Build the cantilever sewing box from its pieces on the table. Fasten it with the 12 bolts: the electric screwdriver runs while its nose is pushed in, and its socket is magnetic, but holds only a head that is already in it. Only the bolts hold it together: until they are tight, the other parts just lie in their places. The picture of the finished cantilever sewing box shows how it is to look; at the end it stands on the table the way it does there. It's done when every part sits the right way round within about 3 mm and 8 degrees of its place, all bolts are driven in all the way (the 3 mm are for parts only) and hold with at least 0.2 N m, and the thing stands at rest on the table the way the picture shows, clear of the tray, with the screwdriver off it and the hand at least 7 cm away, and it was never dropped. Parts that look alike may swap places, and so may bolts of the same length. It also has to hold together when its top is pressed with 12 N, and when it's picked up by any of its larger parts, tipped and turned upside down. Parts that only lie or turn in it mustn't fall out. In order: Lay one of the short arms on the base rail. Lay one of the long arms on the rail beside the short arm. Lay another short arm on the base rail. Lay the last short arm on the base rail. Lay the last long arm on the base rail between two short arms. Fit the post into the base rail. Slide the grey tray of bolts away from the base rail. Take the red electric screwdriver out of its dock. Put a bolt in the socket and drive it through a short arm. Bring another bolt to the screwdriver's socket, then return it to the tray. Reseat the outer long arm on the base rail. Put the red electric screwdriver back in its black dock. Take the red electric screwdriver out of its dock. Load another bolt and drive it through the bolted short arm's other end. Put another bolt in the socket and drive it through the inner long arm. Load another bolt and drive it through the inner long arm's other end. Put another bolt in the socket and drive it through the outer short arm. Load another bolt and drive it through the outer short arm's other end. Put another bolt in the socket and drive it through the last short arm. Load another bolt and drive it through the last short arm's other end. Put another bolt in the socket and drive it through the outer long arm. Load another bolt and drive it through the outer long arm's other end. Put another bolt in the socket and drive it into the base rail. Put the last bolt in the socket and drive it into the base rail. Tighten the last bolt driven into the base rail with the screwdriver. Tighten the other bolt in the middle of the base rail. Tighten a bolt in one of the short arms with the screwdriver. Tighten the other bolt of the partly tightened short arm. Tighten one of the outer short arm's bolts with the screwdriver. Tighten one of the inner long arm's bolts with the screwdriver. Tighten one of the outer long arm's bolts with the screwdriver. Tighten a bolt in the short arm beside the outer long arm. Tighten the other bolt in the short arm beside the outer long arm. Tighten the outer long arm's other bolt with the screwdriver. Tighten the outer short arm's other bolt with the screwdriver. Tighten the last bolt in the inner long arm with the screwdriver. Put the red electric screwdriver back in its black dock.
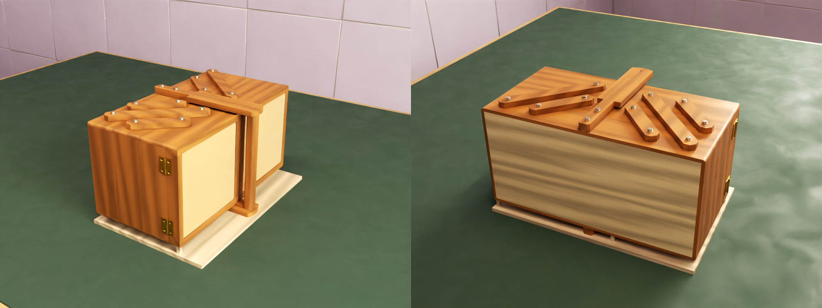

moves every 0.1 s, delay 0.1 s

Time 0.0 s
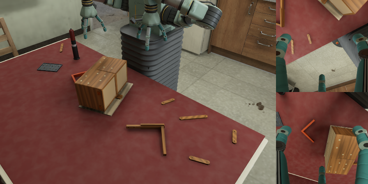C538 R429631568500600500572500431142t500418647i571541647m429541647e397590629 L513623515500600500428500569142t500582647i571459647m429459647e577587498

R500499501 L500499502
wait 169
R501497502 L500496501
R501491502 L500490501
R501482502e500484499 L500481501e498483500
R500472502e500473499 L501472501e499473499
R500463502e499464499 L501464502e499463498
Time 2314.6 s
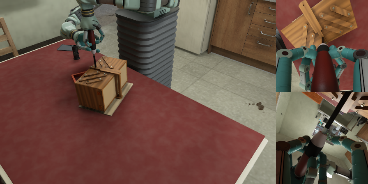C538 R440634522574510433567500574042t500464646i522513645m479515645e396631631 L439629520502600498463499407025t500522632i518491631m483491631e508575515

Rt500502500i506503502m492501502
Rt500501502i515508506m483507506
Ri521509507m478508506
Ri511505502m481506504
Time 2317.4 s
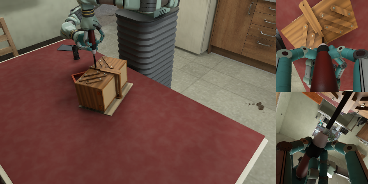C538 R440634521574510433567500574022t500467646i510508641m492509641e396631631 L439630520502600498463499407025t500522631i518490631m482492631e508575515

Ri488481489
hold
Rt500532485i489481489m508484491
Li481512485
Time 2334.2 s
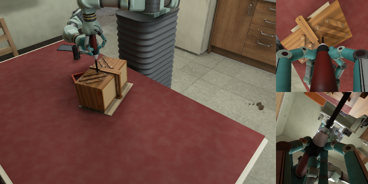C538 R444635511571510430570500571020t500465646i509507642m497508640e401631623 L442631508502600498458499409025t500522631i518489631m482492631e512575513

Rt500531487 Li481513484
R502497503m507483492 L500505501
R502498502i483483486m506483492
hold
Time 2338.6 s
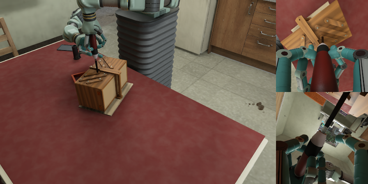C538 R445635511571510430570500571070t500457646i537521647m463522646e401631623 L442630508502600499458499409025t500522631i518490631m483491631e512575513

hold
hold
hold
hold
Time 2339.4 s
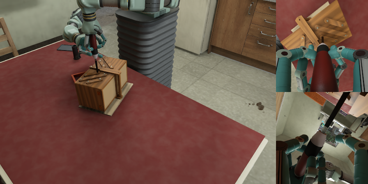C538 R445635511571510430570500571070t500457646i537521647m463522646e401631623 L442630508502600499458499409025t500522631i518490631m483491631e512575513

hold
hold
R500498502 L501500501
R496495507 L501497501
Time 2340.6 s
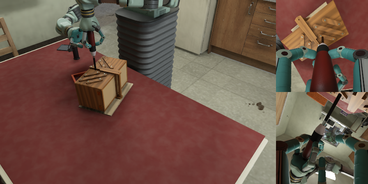C538 R429628521568511428573500569070t500457646i537521647m463522646e392626635 L438625507501600499455499411025t500522632i518490632m483491632e506571517

R468498495499510500500 L463498491499509500500
R479498497 L476498494499507501500
R490498499500504500500 L488497497499504501500
R498498500
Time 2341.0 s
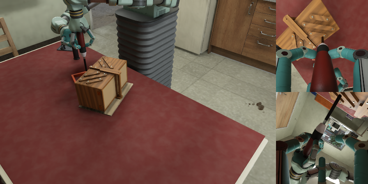C538 R420627520562510422578500562070t500457646i537521647m463522646e392626636 L428625504502600499448500415025t500522632i518490632m483491632e496572524

hold
hold
Li480514482
hold
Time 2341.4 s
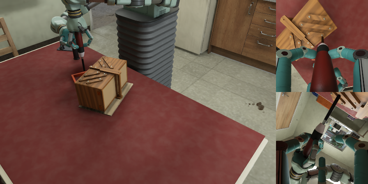C538 R419627520561510421579501561070t500457646i537521647m463522646e391626636 L427625504501600498446499416025t500522632i518490632m483491632e495572525

hold
hold
hold
hold
hold
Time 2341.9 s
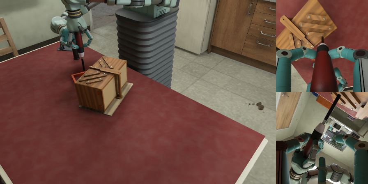C538 R419627519561510421579501561070t500457646i537521647m463522646e391626636 L427625503501600498446499416025t500522632i518490632m483491632e495572525

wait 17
L502499501500491500500
L502501500500478500500
L503503499500464500500
L504505499500454500500
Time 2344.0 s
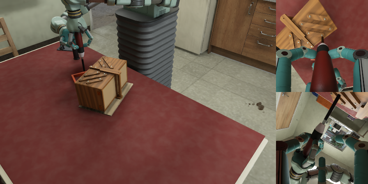C538 R419627519561510421579501561070t500457646i537521647m463522646e391626636 L427625503501600498452499412025t500522632i518490632m483491632e494572525

L504505499500453500500
L504505499500457500500
L503504500500471500500
L503503501499487500500
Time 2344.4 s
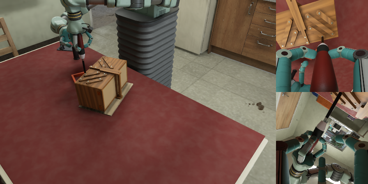C538 R419627519561510421579500561070t500457646i537521647m463522646e391626636 L427627503502600499496499400025t500522632i518490632m483491632e494574524

L503502502499512500500
L504501502500536500500
L504500502500555500500
L504499501500566500500
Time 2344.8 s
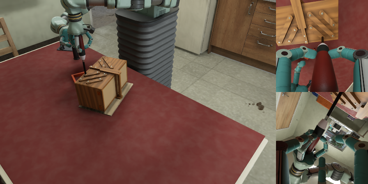C538 R419627519561510421579501561070t500457646i537521647m463522646e391626636 L427629503502600498497499400025t500522632i518490632m483491632e495575524

L504498501500570500500
L504498500500571500500
L504498501500565500500
L504499501500556500500i479514482
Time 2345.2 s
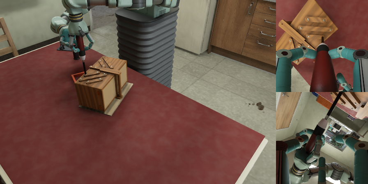C538 R419627519561510421579501561070t500457646i537521647m463522646e391626636 L428629502501600498434499425025t500522632i518490632m483491632e496573523

L503499502500527500500
Rm501498500 L502499502500491500500
L501499502500461500500
L501499502500445500500m515508489e491510504
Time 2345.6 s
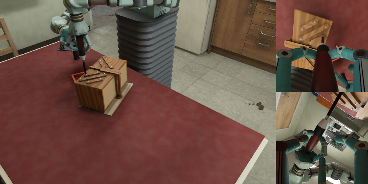C538 R419627519561510421579501561070t500457646i537521647m463522647e392626636 L428629502500600498410499456025t500522631i518490632m483491632e497572523

L501499502500451500500
L501499503500467500500i480513483
Rm499502501 L501499502499482500500i479513482
hold
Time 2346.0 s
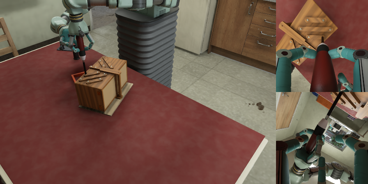C538 R419627520561510421579500561069t500457646i537521647m463521646e392626636 L428629502501600498441499419025t500522632i518490632m483491632e496574523

hold
hold
Rm500499500 L502499501500500500500
hold
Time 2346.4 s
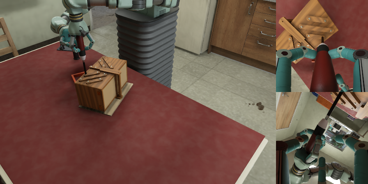C538 R419627520561510421579501561070t500457646i537521647m462522647e392626636 L428629502501600498447499415025t500522632i518490631m483491631e496574523

hold
hold
hold
hold
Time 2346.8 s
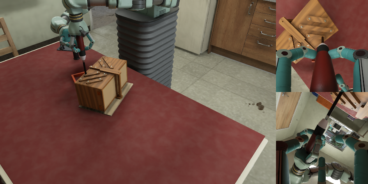C538 R419627519561510421579501561070t500457646i537521647m462521647e392626636 L428629502501600498447499415025t500522631i518490631m483491631e496574523

hold
hold
hold
hold
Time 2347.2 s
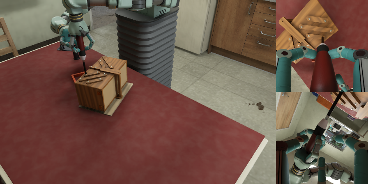C538 R419627519561510421579501561070t500457646i537521647m462521647e392626636 L428629502501600498447499415025t500522631i518490631m483491631e496574523

hold
hold
hold
hold
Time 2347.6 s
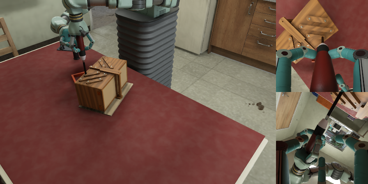C538 R419627519561510421579501561070t500457646i537521647m462521647e392626636 L428629502501600498447499416025t500522631i518490631m483491631e496574523

hold
hold
hold
L502498501
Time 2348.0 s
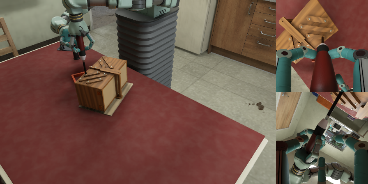C538 R419627519561510421579501561070t500457646i537521647m462521647e392626636 L428629502501600498447499415025t500522631i518490631m483491631e496574523

L502496501
R503498500 L502493501
R503498498 L502490502
R504498498 L502487502
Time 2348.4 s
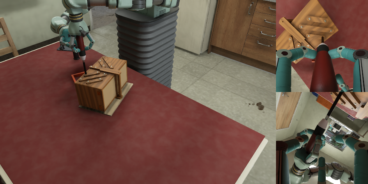C538 R419627519561510421579500561070t500457646i537521647m462521647e392626636 L428629502501600498447499415025t500522632i518490632m483491632e496574523

R504498498 L501486503
R503499499500499500500 L501488503500499500500m515509489
R500499501 L499491505
R498499502500498500500 L499494505500498500500
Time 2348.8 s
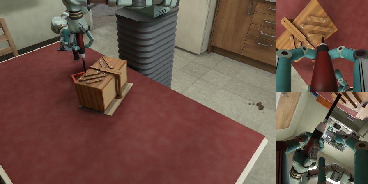C538 R419627518561510421579500561070t500457646i537521647m462521647e392626635 L428625503501600498447499415025t500522632i518490632m483491632e496572524

R497499503500498500500 L499496505500498500500
R498498504 L500497504
R500498503 L501497504
hold
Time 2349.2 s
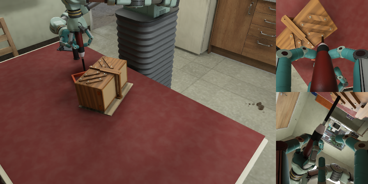C538 R418628519562510423578500563070t500457646i537521647m462521647e392626635 L427625504501600498448499414025t500522632i518490632m483491632e495572525

hold
hold
hold
L502498501
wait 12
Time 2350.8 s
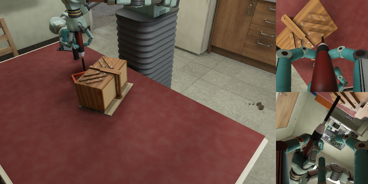C538 R418627519563510423578500563070t500457646i537521647m462521647e392626635 L427625504501600498448499414025t500522632i518490632m483491632e495572525

Lt501486490
Lt501486490
Lt501486490
Lt501486490
Lt501486490
Lt501486490
Lt501486490
Lt501486490
Lt501486490
Lt501486490
L502498502500499500500t501486490
L502499501500490500500t501486490i479513481
L503501500500478501500t501486490
L503504499500464501500t501486490
L504506499500454501500
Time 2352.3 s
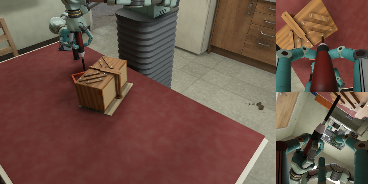C538 R418627519563510423578500563070t500457646i537521647m462521647e392626635 L427625504501600498458499409025t500522632i518490631m483491632e495572525

L503507499500453500500
L503506499500457500500
L503505499499471500500
L502504501500488500500
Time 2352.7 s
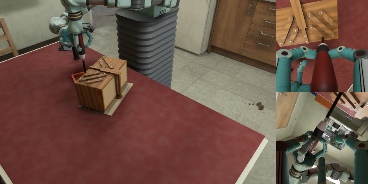C538 R418627519563510423578500563070t500457646i537521647m462521647e392626635 L427628503502600499503499400025t500522632i518490631m483491632e495574524

L503503501500513500500
L503502501500537500500
L504500502500555500500
L504499501500565500500
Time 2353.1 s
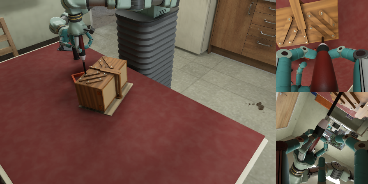C538 R418627519563510423578500563070t500457646i537521647m462521647e392626635 L427629503502600499484499401025t500522632i518490631m483491632e495575524

L504499501499569500500
L504499501500570501500
L503499500500565501500
L503499500500556500500
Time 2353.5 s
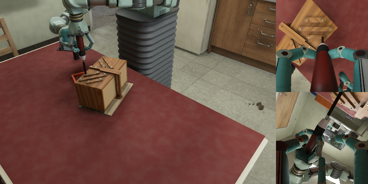C538 R419627519563510423578500563071t500457646i537521647m462523647e392626635 L428629503500600498430499429025t500522632i518490631m483491632e496574523

Rm502496499 L502499501500527500500
L501499502499491500500
L501499502500461501500
L500500503500445501500
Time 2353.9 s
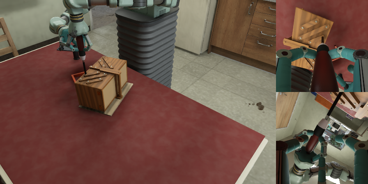C538 R418627519563510423578500563070t500457646i537521647m463521646e392626635 L428629502500600498414499449025t500522632i518490631m483491632e497573523

L501500502500452501500
Rm497504502 L500500503500467500500i479513482m514509489
Rm495505502
Rm498502501
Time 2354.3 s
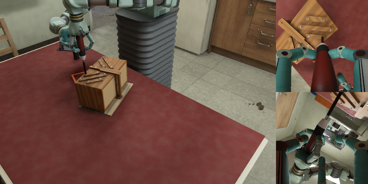C538 R418627519563510423578500563070t500457646i537521647m463521647e392626635 L428629503500600498447499416025t500522631i518490631m483491632e496573523

Li479513482
hold
Rm501499500 L502500501
hold
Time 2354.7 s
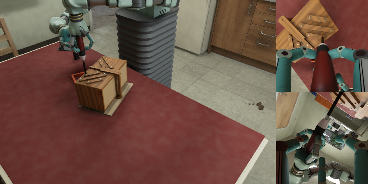C538 R418627519563510423578500563070t500457646i537521647m462522647e392626635 L428629503501600498448499414025t500522631i518490631m483491632e496573523

hold
hold
hold
hold
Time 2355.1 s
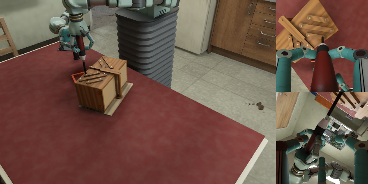C538 R418627519563510423578500563070t500457646i537521647m463521647e392626635 L428629503501600498448499414025t500522631i518490631m483491631e496573523

hold
hold
hold
hold
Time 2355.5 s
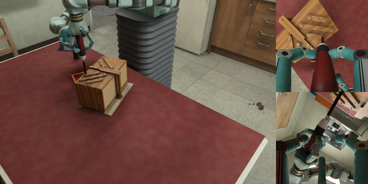C538 R418627519563510423578500563070t500457646i537521647m463521647e392626635 L428629503501600498449499414025t500522631i518490631m483491631e496573523

hold
hold
hold
Lm515508489
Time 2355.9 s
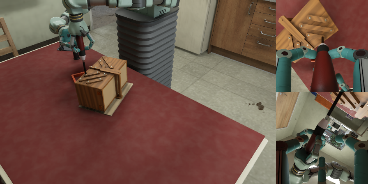C538 R418627519563510423578500563070t500457646i537521647m463521647e392626635 L428629503501600498449499414025t500522631i518490631m483491631e496573523

hold
hold
hold
hold
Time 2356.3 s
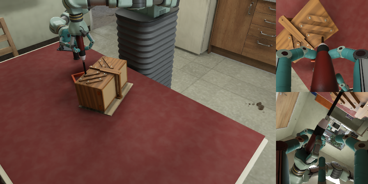C538 R418627519563510423578500563070t500457646i537521647m463521647e392626635 L428629503501600498448499414025t500522631i518490631m483491631e496573523

hold
L501502501
L501503501
L501504501
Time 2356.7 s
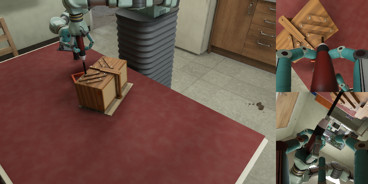C538 R418627519563510423578500563070t500457646i537521647m463521647e392626635 L428629503501600498449499414025t500522631i518490631m483491631e496573523

L502504501500500500500
L502503501
Lt501486491
hold
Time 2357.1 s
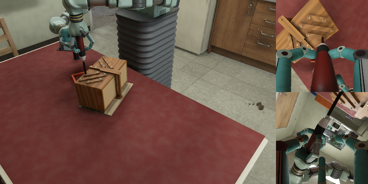C538 R418627519563510423578500563070t500457646i537521647m463521647e392626635 L428630503501600498449499414025t500522631i518490631m483491631e496574523

L501500501
L502498501
L502497501
L502497501
